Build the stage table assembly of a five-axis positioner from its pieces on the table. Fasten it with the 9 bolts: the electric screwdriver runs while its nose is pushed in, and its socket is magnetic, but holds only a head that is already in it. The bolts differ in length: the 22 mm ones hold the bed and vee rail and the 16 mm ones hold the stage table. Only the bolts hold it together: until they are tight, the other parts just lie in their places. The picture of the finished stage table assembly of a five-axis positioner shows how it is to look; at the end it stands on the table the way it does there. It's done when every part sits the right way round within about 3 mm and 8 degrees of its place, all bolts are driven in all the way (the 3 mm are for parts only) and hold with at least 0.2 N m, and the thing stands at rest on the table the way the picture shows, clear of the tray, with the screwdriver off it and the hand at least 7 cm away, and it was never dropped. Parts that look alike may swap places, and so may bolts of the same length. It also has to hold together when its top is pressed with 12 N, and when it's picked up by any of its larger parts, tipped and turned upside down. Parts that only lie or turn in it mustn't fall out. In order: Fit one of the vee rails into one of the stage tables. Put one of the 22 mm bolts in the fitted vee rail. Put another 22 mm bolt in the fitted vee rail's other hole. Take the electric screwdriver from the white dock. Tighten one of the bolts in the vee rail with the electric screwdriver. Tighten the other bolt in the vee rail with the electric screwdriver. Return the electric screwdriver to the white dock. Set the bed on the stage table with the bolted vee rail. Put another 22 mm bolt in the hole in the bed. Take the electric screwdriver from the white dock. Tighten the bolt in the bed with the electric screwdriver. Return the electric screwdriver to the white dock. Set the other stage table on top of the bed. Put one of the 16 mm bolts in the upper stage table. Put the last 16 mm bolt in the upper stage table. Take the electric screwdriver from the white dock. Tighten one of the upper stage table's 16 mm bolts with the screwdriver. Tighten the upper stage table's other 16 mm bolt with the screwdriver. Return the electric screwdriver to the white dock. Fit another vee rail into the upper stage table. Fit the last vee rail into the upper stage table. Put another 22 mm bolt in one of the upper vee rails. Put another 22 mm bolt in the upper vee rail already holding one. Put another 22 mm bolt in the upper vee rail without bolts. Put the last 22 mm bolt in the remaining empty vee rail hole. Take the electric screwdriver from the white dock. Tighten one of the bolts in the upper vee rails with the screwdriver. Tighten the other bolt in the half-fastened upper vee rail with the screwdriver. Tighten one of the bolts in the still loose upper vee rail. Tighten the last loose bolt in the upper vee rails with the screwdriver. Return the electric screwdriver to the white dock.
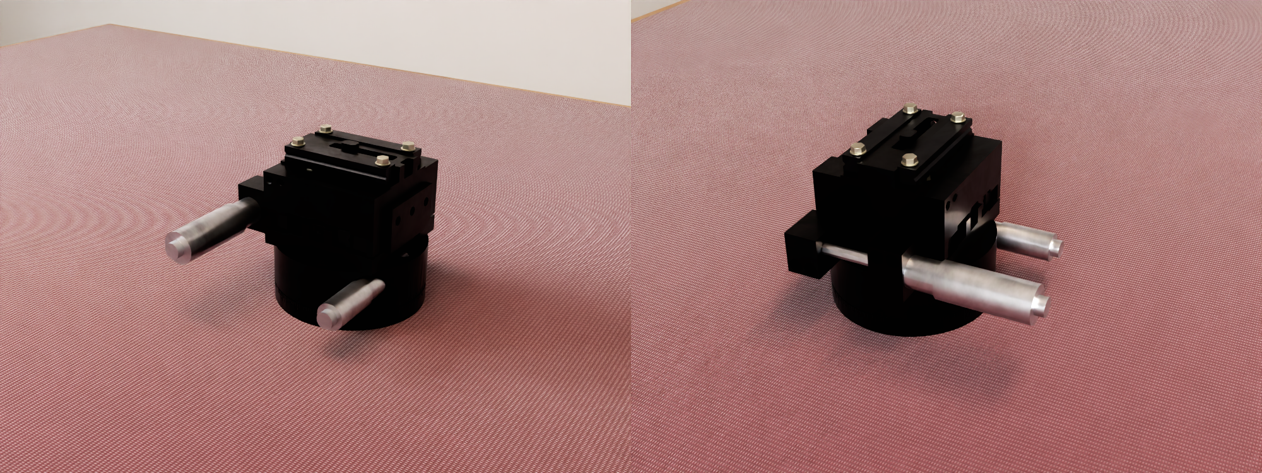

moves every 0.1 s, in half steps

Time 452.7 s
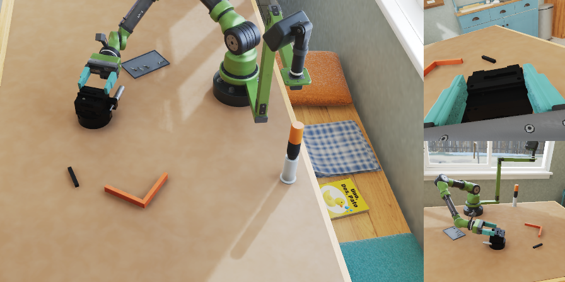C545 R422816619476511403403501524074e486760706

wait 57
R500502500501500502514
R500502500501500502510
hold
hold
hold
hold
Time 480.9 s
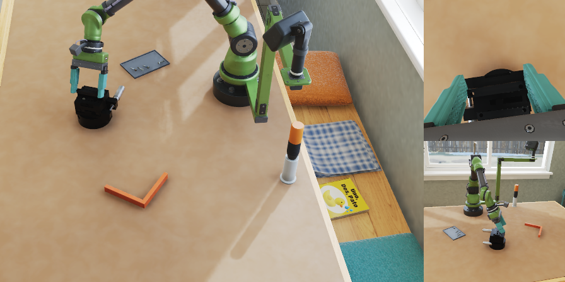C545 R420813608489587452403500523074e493726650

R495518503
R499510503
hold
R500500500
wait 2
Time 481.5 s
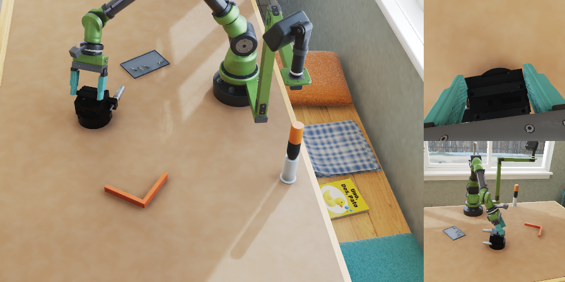C545 R419815608488587452403500524074e492727650

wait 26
R502502499
R502506499
R499508498
R498508501
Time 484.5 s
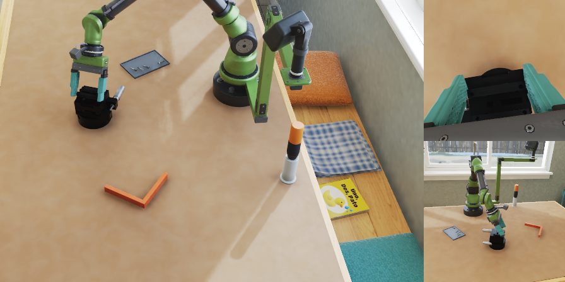C545 R419816608489587452403500524074e492727650

R499506503
R501504504
R501504502
R501504502
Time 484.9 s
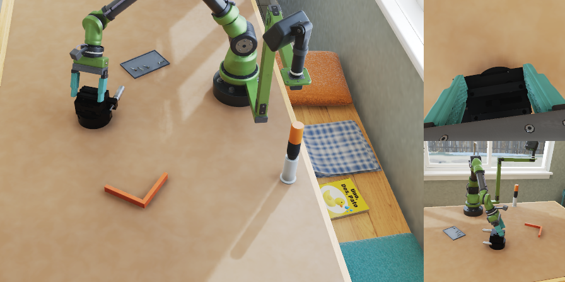C545 R420817608488587452403500524074e491727650

R501506502e496502508
R501506502
R501506502
hold
hold
